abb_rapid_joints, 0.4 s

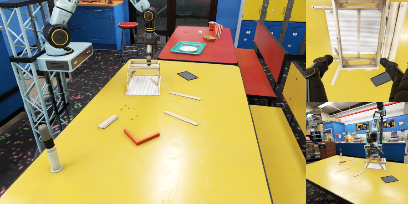R joints -42 27 -29 118 22 39 -94, 594 175 207, 0 1 -100, -3 100 1, 123, tips 0 -75 176, 30 124 157, 0 71 178, -30 125 157. Torso joints 510. Base. Camera 826 -1326 729, -12 86 -49, 99 14 -1
MoveAbsJ [-41.6,27.5,-28.9,118.1,22.0,39.4,-93.6], vmax, fine, tool0;
g_MoveTo 122.9;
Set_thumb [0.0,-74.8,176.3];
Set_index [30.3,123.9,157.3];
Set_middle [0.0,71.3,178.2];
Set_ring [-30.3,124.6,156.7];
Set_torso [509.5];
Set_base [0.0,0.0,0.0];

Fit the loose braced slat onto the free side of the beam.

MoveAbsJ [-38.3,32.5,-29.2,111.4,23.7,41.3,-93.1], vmax, fine, tool0;
g_MoveTo 96.8;
Set_thumb [0.0,-64.5,175.9];
Set_index [30.3,124.3,157.1];
Set_middle [0.0,52.9,178.2];
Set_ring [-30.3,124.4,156.9];
Set_base [0.0,0.1,0.0];
